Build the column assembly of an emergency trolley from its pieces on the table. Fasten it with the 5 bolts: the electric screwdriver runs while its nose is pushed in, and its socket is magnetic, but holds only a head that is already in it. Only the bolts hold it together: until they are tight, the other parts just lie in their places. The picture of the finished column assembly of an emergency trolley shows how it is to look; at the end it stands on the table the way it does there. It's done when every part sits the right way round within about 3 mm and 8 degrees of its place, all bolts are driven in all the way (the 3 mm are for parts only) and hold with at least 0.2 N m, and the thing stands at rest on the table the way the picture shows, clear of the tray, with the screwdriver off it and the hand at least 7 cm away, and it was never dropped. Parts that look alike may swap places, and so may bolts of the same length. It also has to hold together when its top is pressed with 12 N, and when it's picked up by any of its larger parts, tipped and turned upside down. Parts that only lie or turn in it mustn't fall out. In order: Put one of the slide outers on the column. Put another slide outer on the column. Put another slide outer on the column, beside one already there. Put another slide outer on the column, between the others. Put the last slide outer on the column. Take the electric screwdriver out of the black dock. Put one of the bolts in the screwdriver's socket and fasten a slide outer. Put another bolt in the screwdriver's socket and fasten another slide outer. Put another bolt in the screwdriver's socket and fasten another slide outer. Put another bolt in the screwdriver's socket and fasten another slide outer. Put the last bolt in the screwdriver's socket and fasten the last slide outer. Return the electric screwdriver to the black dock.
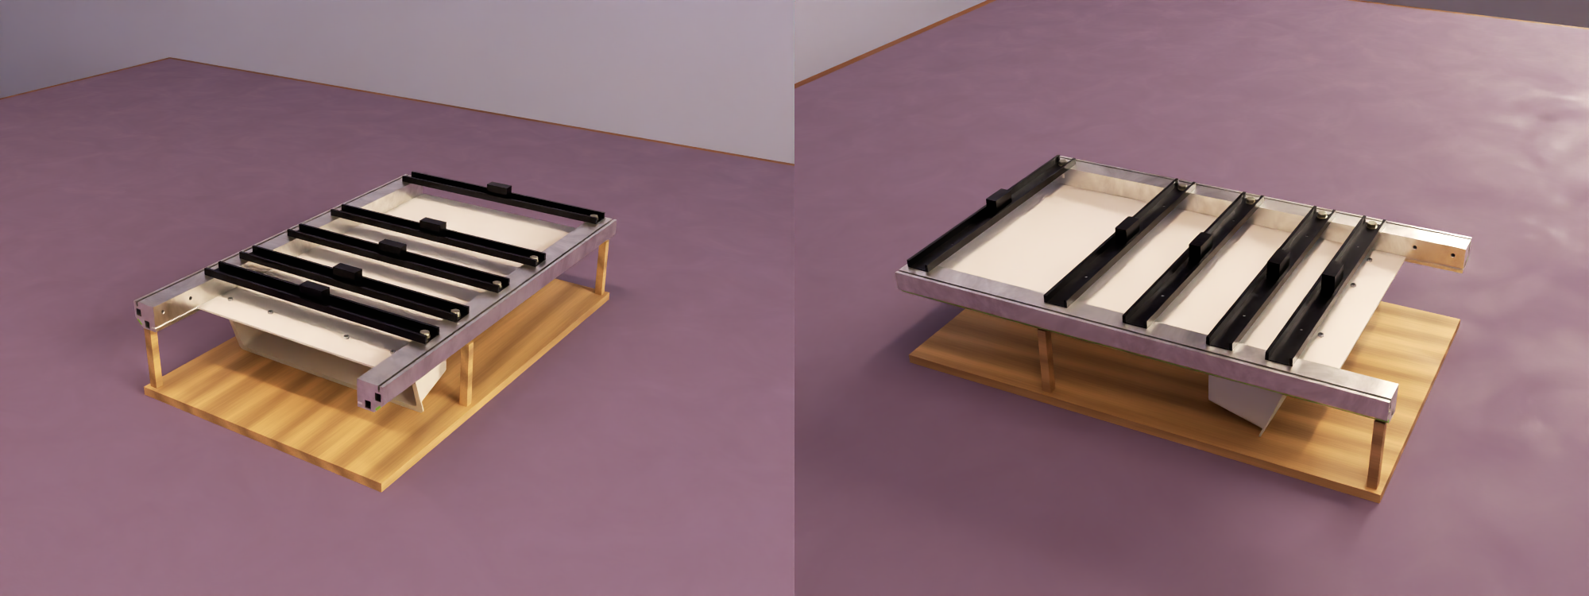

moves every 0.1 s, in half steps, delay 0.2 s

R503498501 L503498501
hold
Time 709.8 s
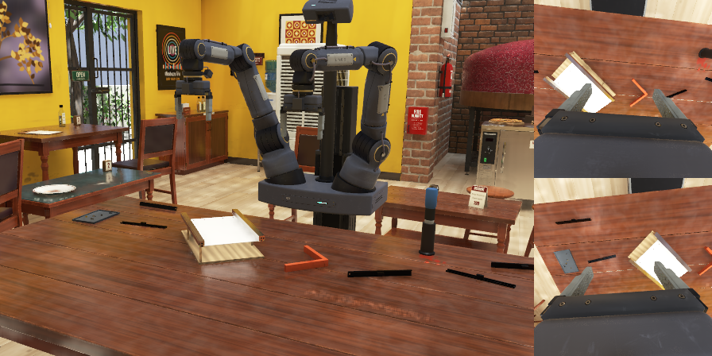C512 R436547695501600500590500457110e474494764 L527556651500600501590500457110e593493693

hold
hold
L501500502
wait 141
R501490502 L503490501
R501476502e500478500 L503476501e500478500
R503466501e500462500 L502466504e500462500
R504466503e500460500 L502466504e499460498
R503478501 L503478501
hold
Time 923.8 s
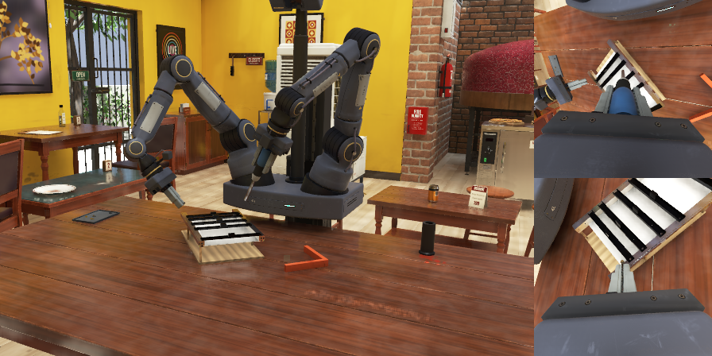C512 R433614658564576493474513404001e424505697 L489580643461588526577547456034e567485660

R503498501 L401500511508478507500
L407500513508480507500
L417500510508484507500
L437502507505488506500
L455506508503490505500
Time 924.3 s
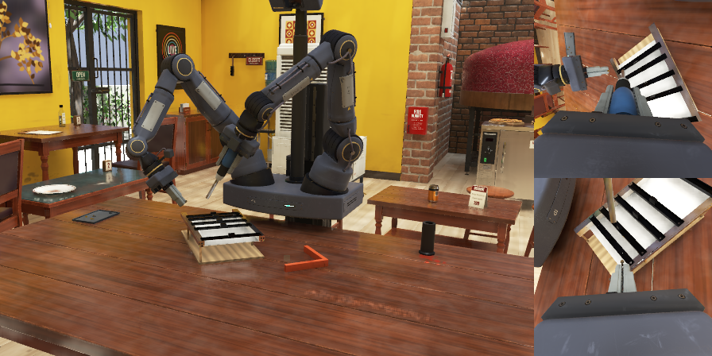C512 R433613658565576493474513404001e424504697 L464581646452584525581553474034e552487657

L473506508
L487504506
L498500501500500500500
hold
R501496502
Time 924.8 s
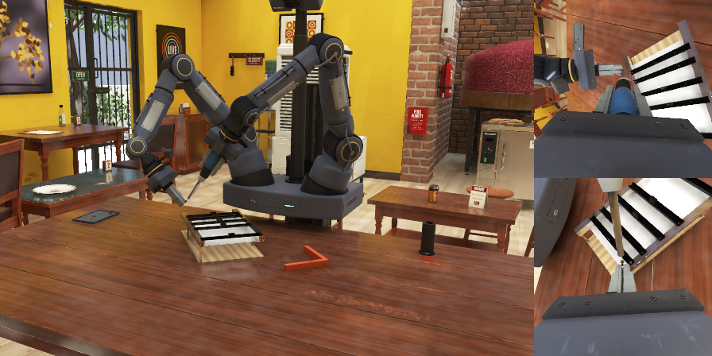C512 R433613658565576493474513404001e424504697 L453583648448582524581556481034e544489656

hold
hold
R503500501
hold
hold
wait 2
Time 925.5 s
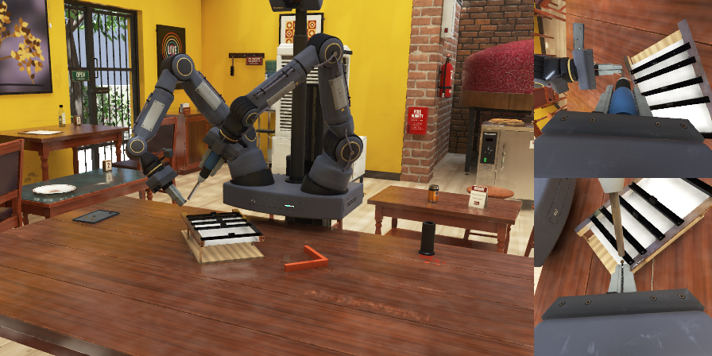C512 R433613658565576493474513404001e424504698 L453583648449582524581556481034e543489656

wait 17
R504498500
R506496499
R507492497497498499500
R510490498
R508490498
R506492499
R504494498
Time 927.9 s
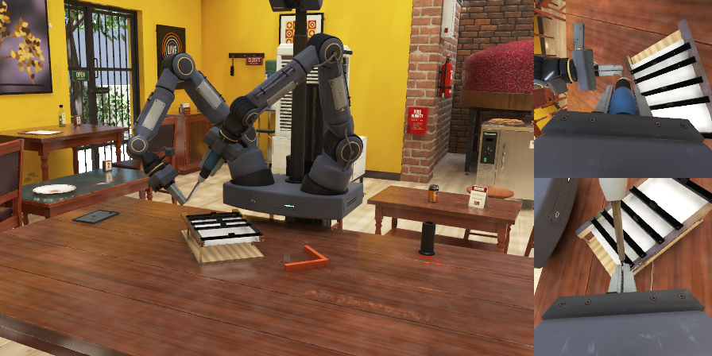C512 R434612657565576492475512404001e425504698 L453583648449582524581556481034e543489656

R505498497
R506498499
R505498502
R504496503
R502496504
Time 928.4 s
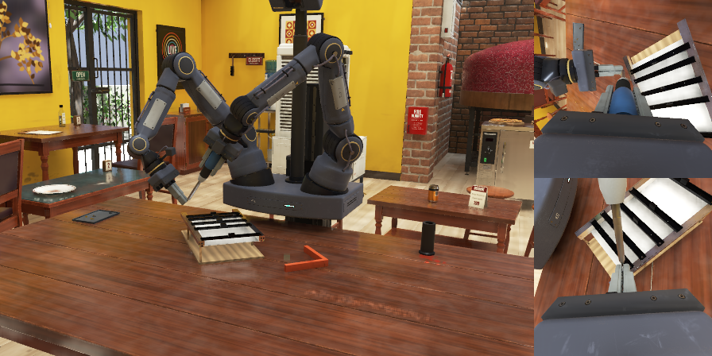C512 R435611657565576493475512404001e425503698 L453583648449582524581556481034e544489656

R501496502
R501496497
hold
R505498496
R505498497 L502500504498504501500
